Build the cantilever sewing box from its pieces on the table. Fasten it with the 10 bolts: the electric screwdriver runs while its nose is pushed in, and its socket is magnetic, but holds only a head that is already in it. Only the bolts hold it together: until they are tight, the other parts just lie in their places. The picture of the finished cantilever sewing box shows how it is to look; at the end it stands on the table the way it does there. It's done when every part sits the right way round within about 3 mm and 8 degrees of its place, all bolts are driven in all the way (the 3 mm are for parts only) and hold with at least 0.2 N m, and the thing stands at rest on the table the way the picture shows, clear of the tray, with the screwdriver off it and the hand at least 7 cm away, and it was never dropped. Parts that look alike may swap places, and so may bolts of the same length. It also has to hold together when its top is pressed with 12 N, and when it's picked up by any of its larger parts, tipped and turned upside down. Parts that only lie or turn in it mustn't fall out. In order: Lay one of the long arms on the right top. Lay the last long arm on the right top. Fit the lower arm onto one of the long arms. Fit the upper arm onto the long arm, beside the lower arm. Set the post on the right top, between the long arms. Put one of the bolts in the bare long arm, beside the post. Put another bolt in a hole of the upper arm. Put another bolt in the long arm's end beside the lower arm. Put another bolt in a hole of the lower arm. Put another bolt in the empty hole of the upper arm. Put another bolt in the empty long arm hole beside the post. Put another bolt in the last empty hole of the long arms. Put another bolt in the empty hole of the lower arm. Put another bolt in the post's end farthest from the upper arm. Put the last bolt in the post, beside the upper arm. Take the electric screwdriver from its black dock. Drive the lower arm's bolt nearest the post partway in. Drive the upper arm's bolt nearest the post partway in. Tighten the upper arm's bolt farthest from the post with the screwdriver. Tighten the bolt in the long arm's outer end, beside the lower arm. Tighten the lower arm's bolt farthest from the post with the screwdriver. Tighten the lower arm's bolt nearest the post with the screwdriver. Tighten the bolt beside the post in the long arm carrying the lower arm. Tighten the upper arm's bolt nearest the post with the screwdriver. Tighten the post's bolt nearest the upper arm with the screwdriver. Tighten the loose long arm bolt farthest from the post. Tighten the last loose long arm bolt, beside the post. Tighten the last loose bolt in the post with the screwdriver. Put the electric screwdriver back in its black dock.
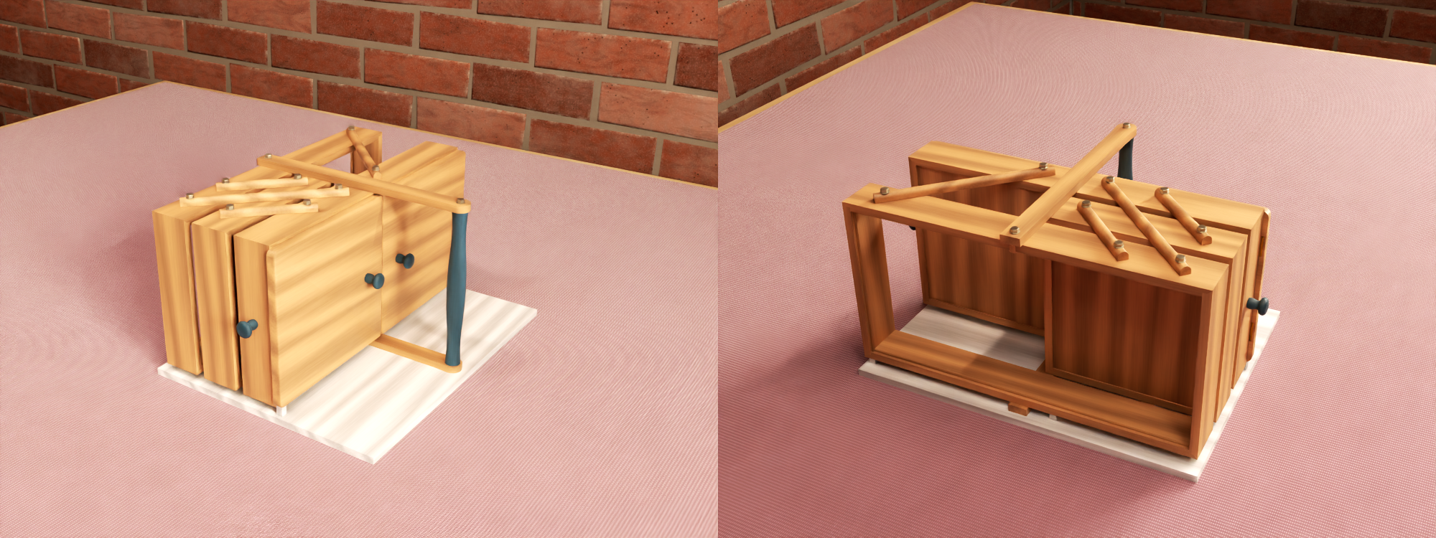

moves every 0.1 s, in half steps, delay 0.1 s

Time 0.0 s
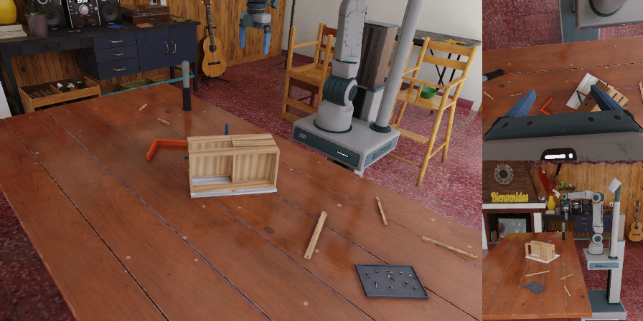C531 R516577576499600500567500426110e603519590

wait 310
R500498500
R500486500e500486500
R500468500e500468500
R500452500e500450500
R500446500e500442500
R500442500e500438500
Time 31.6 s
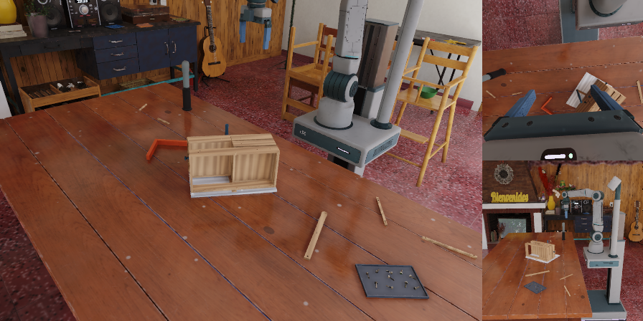C531 R516570576499600500567500426110e603511590

R500444500e500436500
R500454500e500442500
R500468500e500454500
hold
hold
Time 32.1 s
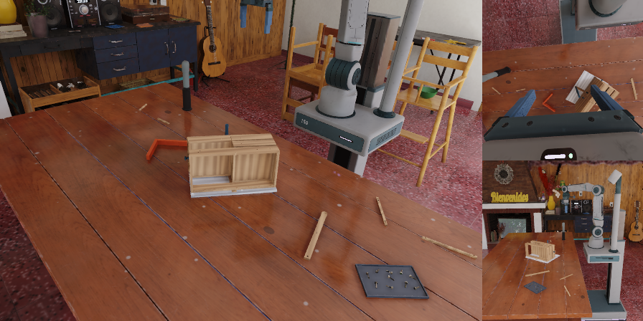C531 R516559576499600500568500426110e603500590

hold
hold
hold
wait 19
R499490498
R500480496500500500460
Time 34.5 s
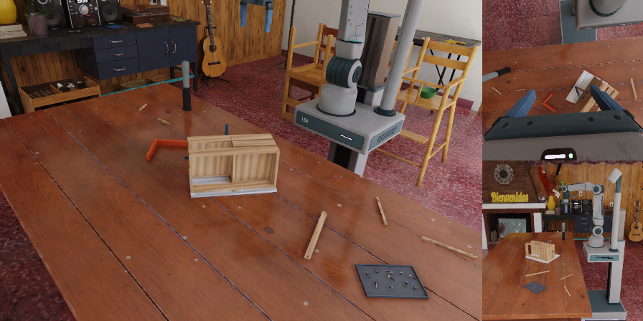C531 R516559576499600500567500426110e603500590

R505494475500496500460
R511524445500492500460
R518550421500490500460
R522560411500490500460
R527564411500488500487
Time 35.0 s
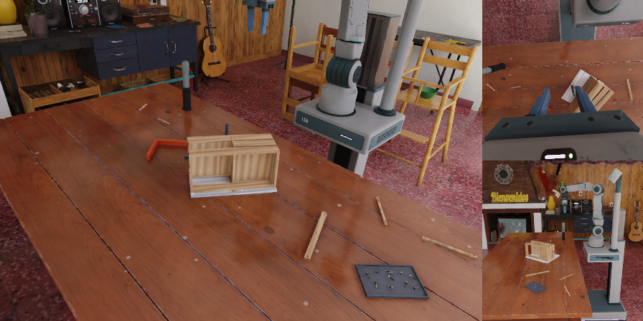C531 R518563564499600500571501430025e603500589

R530562414500488500500
R533562417500488500500
R536562418498488501500
R538564418498488501500
R541564421500490500500
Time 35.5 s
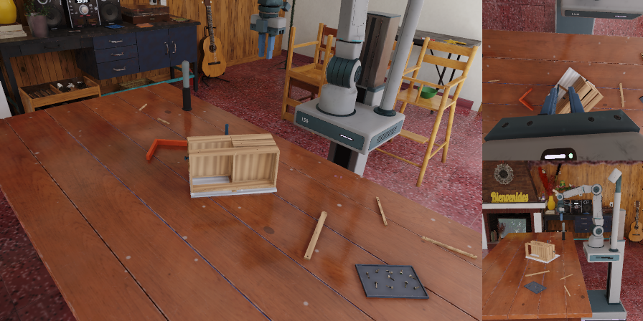C531 R526579543499600500578501438023e601500585

R544566422500490500500
R545566421497488499500
R547564421497488499500
R552564421500488500500
R554562422500488500500
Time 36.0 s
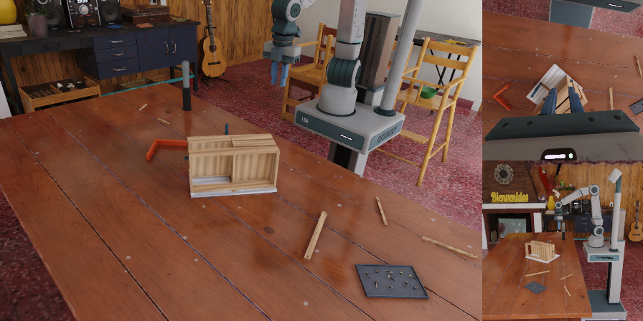C531 R538596523500600500584500445023e597501575

R558562427500488500500
R560562431498488501500
R560564433498488501500
R561562435498490501500
R563558434499490498500
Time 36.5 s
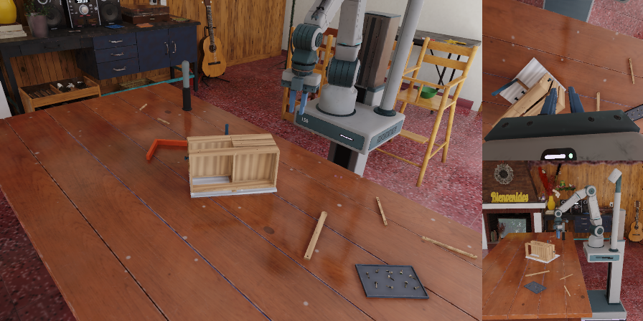C531 R553612504499600500589501455023e595503562

R569558438499488498500
R571560439500488500500e509520437
R575560442498488501500
R578558441498488501500
R578558445500490500500
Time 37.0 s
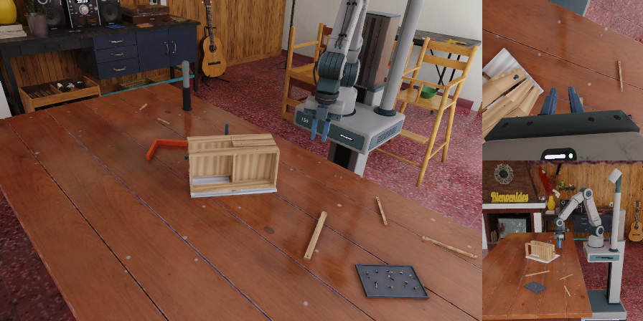C531 R571628489499600500593501464023e597509546

R579560449500490500500
R583558452499488498500
R585554453497488499500
R586554457498488501500
R592554461500488500500
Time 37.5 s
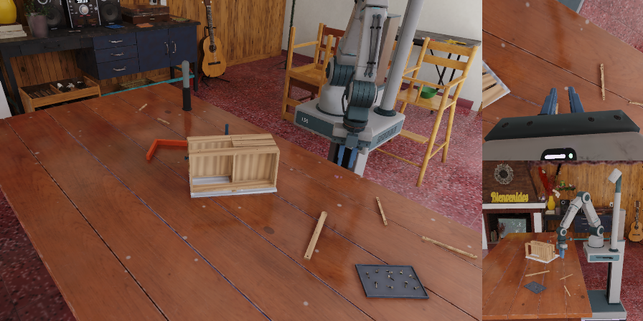C531 R592642476499600500596500473023e603517531

R593550463500488500500
R591548464499488498500
R584548469499490498500
R571548474500492500500
R545542483498494501500
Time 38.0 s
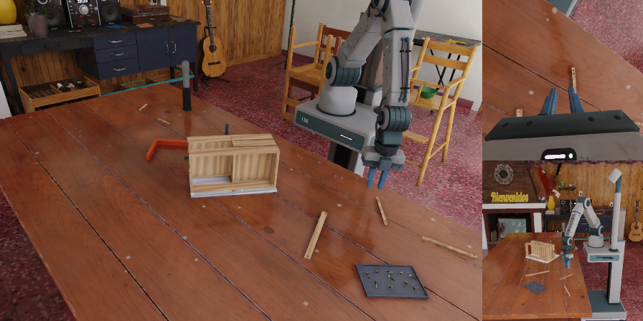C531 R615655467500600500599500483023e613527519

R521536492
R502524499
hold
hold
hold
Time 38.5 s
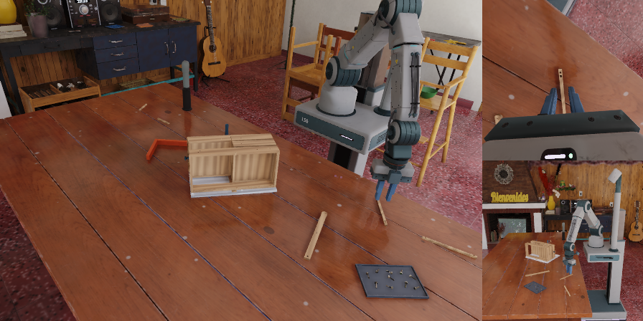C531 R619662466499600500599500485023e615530516

R500500500
hold
hold
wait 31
R499500498500500500494
R502506489
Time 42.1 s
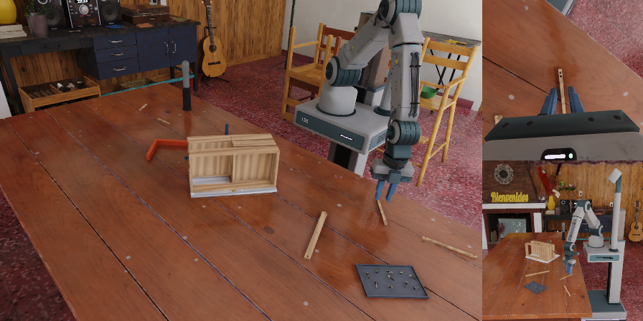C531 R619662465500600499599500485017e615531516

R502512476
R503518467
R500520466
R500520477
R499518492
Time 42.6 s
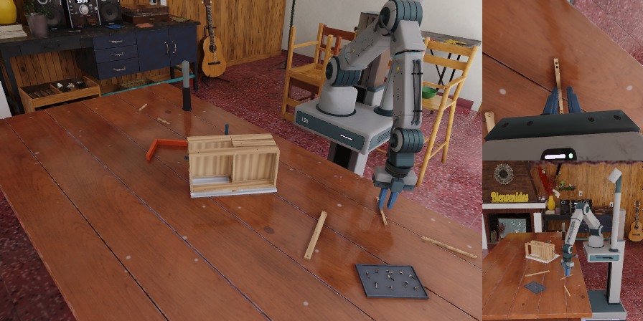C531 R619666459499600500599500485017e615536511

R498514501
R496508501
R496506500
R494506500
R494500500
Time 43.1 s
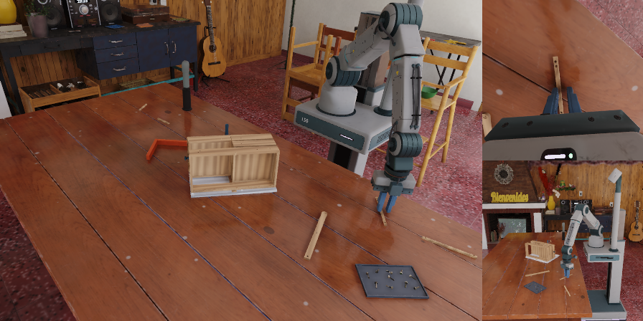C531 R618668459499600500599501485017e615537510

R496492501500500500505
R498480511
R498472524
R500474530
R503480526
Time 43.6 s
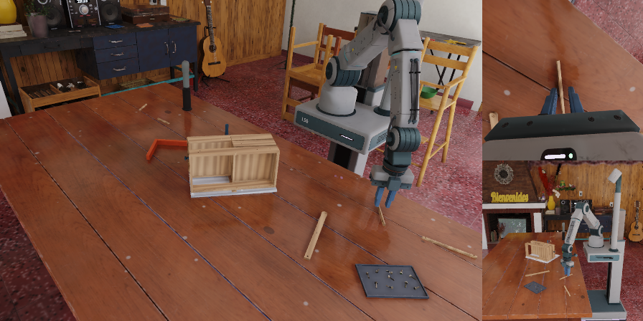C531 R618663462499600499599501485022e614533514

R503490518
hold
hold
hold
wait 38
R493502494e503504497
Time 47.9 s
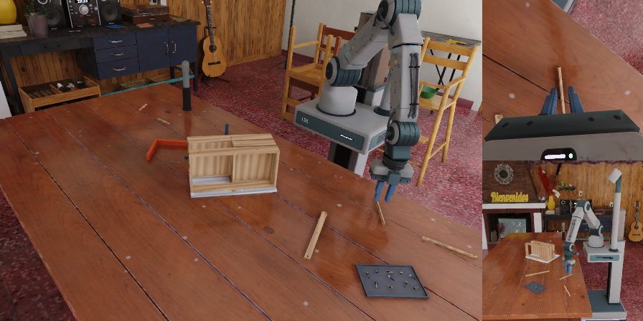C531 R618662465499600500599501485022e614531515

R484506487
R477512479
R472518476
R478518481
R488518490
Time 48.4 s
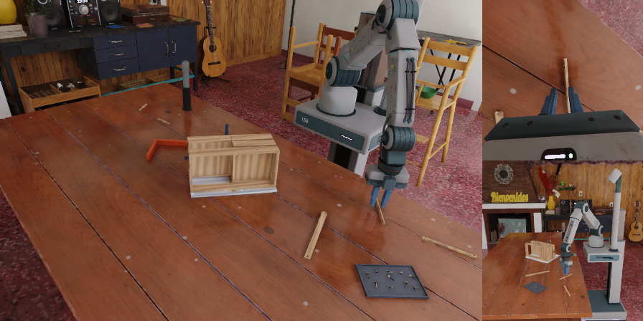C531 R613665460499600500599501485022e612535512

R497514497
R500510500
R498506501
R494504502
R493504503
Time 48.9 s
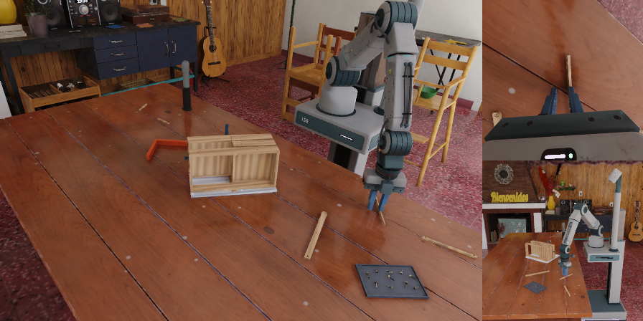C531 R612667460500600500599500485022e611536510

R491504503
R490504502
R488504502
R490504502
R493502503
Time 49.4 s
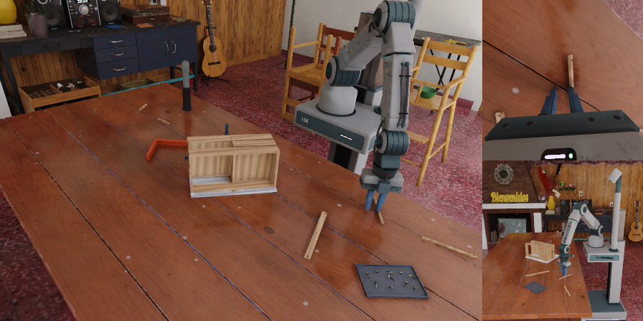C531 R610667460500600499599500485022e610536510

R494496502
R497486503
R508478510
R524476519
R531480525
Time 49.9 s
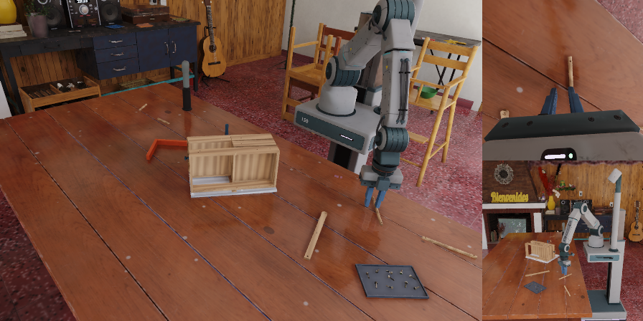C531 R611664462499600500599500485022e611533513

R528486524
R519492516
hold
hold
hold
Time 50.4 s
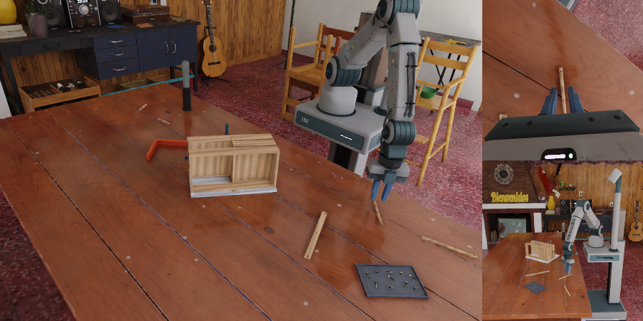C531 R615662465499600500599501485022e613531516

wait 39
R499502498
R498506494
R497514486
R494522479
R494526479
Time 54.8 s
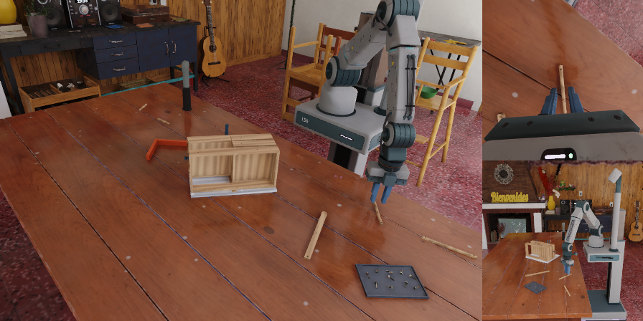C531 R615665463499600500599501485022e613533513

R497522486
R500516494
R499510498
R498508501
R498506501
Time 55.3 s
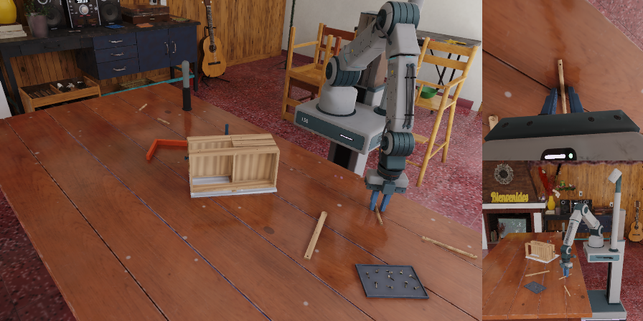C531 R614669461499600500599501485022e613537510

R500506500
hold
R500502500500500500478
hold
hold
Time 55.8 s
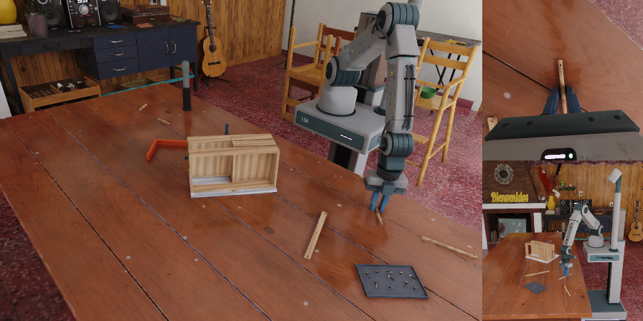C531 R615669461500600500599500485007e613537510

hold
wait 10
R496490501
R494474500500502500500
R481456505500504500500
R462448512500506500500
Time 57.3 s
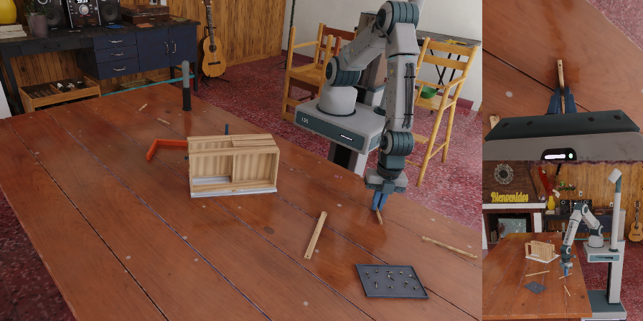C531 R614666461500600500599500484007e612534512

R435444516500506500500
R415442517500508500500
R403444521500510500500
R400446524500512500500
R403448525502510499500
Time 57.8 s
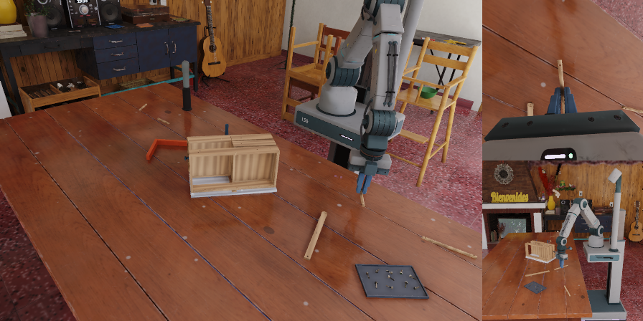C531 R594652465500600499597500477007e601524522

R404450523500510500500
R403452521500510500500
R401450522500512500500
R399448521500512500500
R398448525500510500500
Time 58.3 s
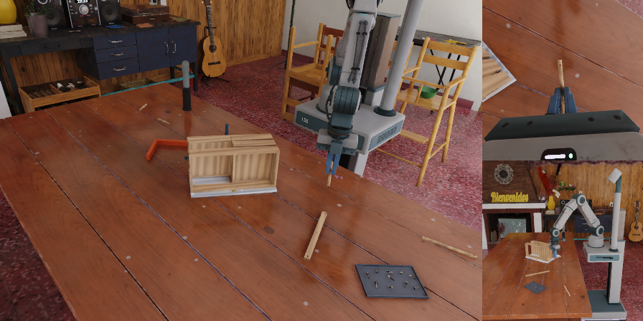C531 R569639471500600499595500468007e590518532

R400452524501510502500
R401456522501510502500
R400462522500512500500
R396468524500512500500
R389478524500510500500e461512499
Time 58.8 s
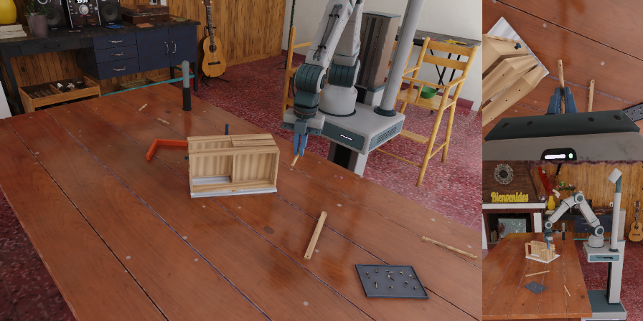C531 R544627477500600499591500459007e581517537

R389488522500510500500
R387492523500510500500
R388492525501510502500
R390494526501510502500
R392496525500512500500
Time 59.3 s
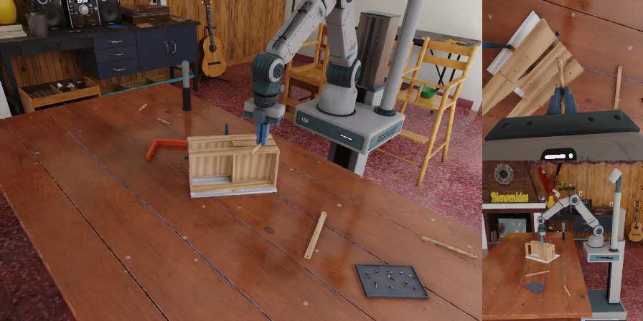C531 R515624483499600500587500451007e569522536

R392498525500512500500
R392498525500510500500
R402504524500508500500
R414510521500508500500
R444520515499506503500
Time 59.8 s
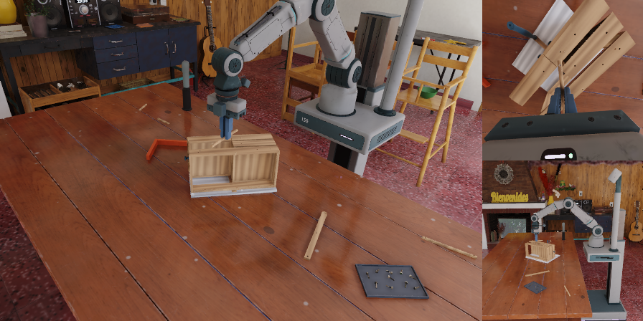C531 R489624489500600500582500443007e554532535

R472526506499504503500
R494522500
hold
hold
hold
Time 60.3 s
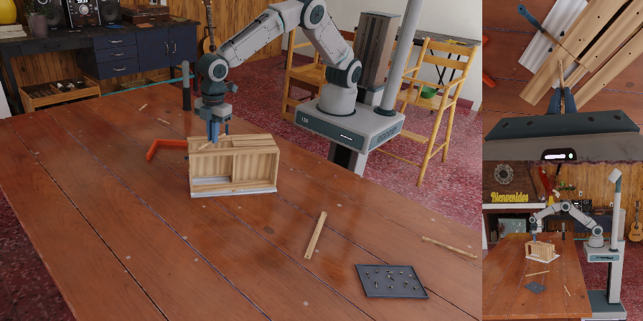C531 R483629490499600500581501441007e552535535

hold
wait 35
R498500501
R496506501
R494512502
R496516500
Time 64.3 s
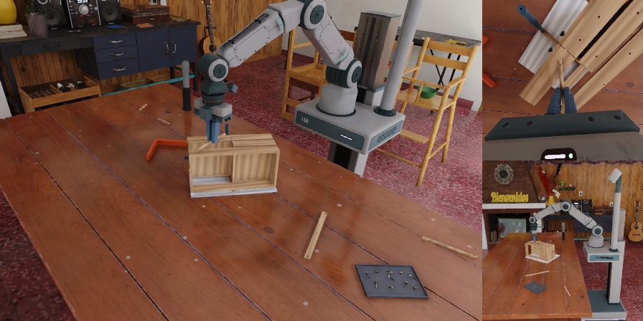C531 R483629490499600500581501441007e551536535

R499512498
R502508499
hold
hold
hold
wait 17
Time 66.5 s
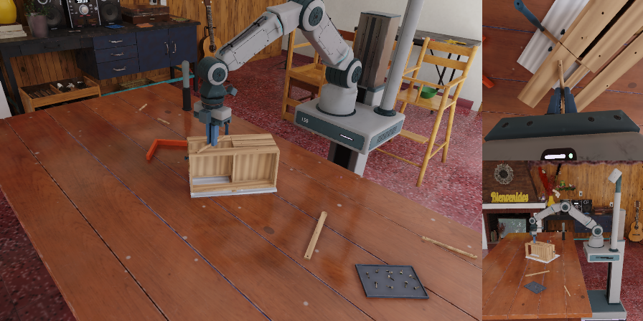C531 R483631490499600500581501441007e551537534

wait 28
R498502501500500500515
R498502501500500500508
hold
hold
R500494500
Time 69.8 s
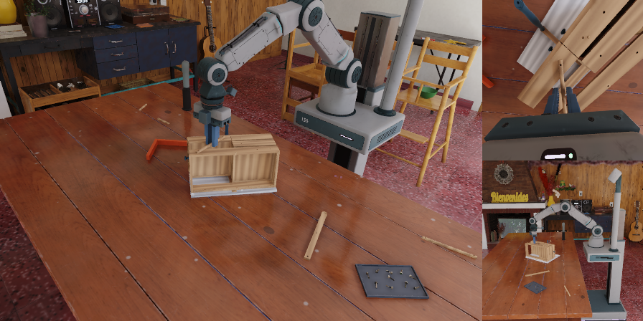C531 R483631490499600500581501441015e551537534

R500482500
R508468499500498500508
R529462491500490500500
R556466479502480499500
R582480467502472499500
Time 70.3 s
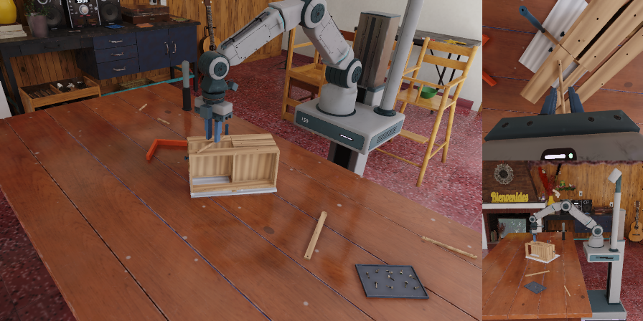C531 R486625489499600499583501445023e555532535

R599494461500470500500
R608500458500470500500
R607500456500472500500
R607504456499472498500
R604508457499470498500
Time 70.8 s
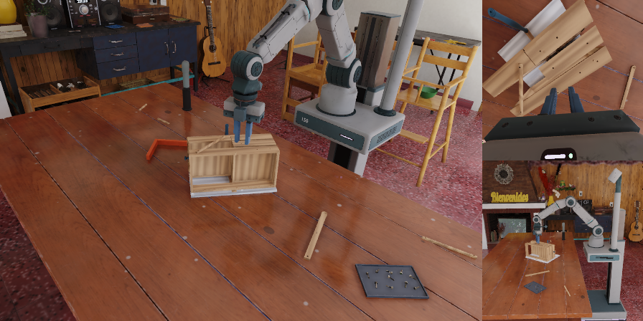C531 R512624479499600500595501468023e568524535

R604512459500470500500
R604518457500470500500
R605524457502470499500e541498478
R604528457500470500500
R604530457500472500500
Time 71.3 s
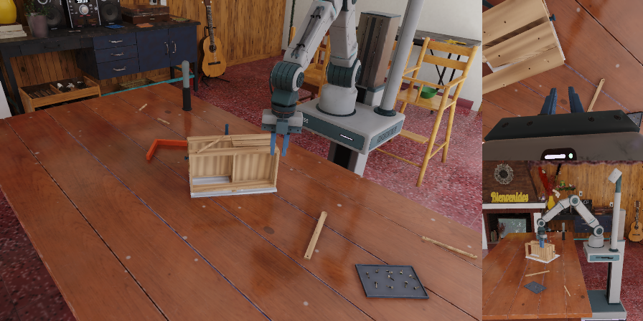C531 R538628468499600500600501494023e578522531

R602528460500472500500
R602528458500470500500
R605528455499470498500
R607530456499470498500
R605528457500470500500
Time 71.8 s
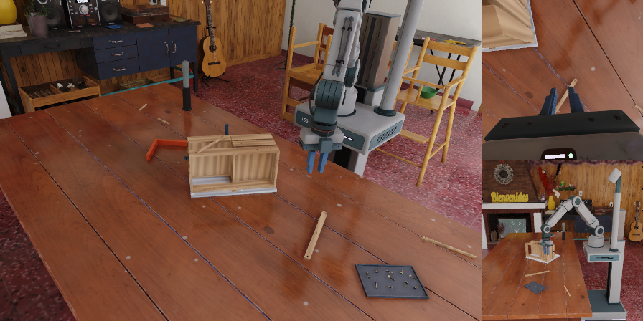C531 R565636457500600499598500520023e586525524

R605526457500470500500
R604528457500472500500
R601530460500472500500
R601528460500470500500
R603528462500470500500
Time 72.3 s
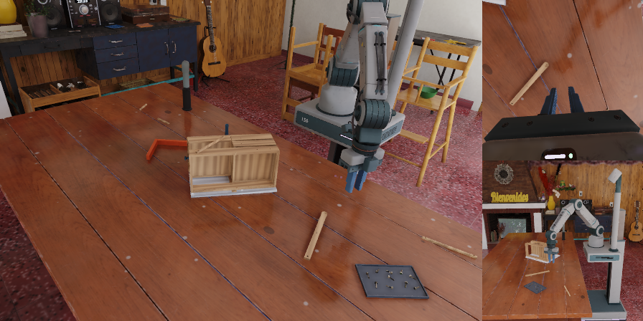C531 R591643447499600500590501544023e596531515

R605526461499470498500
R605528461499470498500
R604526459498472501500e553542465
R606528458498472501500
R606526458500470500500
